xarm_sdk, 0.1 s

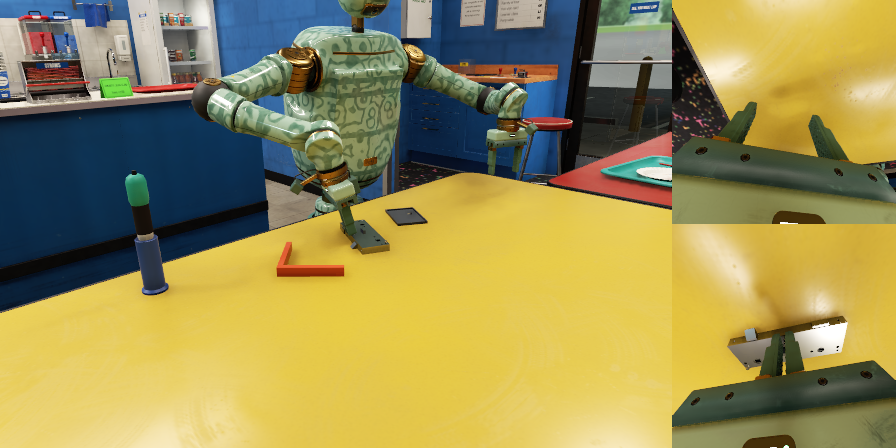R 465 -370 31, 12 24 -96, -91 41 -1, 6. L 478 253 59, -1 1 -100, -42 -91 0, 74. Base. Camera 1205 -1037 411, -72 61 -35, 65 76 -3
right.set_servo_cartesian([465.1, -370.4, 31.1, -179.6, 15.6, -114.4])
right.set_gripper_position(47)
left.set_servo_cartesian([478.4, 252.6, 59.0, -179.9, 0.6, -24.8])
left.set_gripper_position(570)
base.move(0.0, 0.0, 0.0)

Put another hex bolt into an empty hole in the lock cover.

right.set_servo_cartesian([463.3, -369.9, 30.6, -179.7, 15.6, -115.4])
right.set_gripper_position(34)
left.set_servo_cartesian([478.4, 252.6, 59.0, -180.0, 0.6, -24.8])
base.move(0.0, 0.2, 0.0)
